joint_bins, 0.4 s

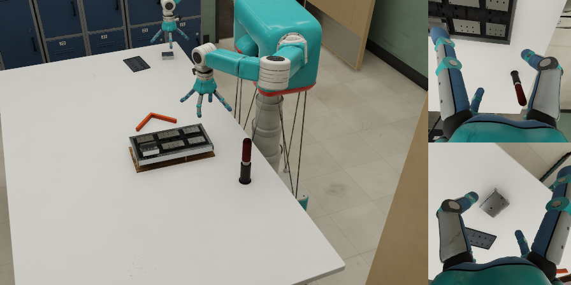R joints 82 98 -122 92 -71 48 95, 335 -612 92, 0 -1 -100, 11 99 -1, 93, tips 0 -53 123, 96 0 108, 0 53 123, -97 0 108. L joints 90 78 -81 124 -79 82 -63, 380 282 255, 0 1 -100, -59 -81 -1, 94, tips 0 53 123, 92 0 112, 0 -54 123, -96 0 109. Torso joints 453. Base. Camera 759 1718 1233, -22 -76 -61, -96 27 1

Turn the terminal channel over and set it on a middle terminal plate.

121 122 128 122 132 121 125 78 128 149 124 124 128 131 128 97 121 132 128 131 128 128 128 128 128 128 128 190 128 128 128 128 128 128 128 128 128 128 128 128 128 128 128 128
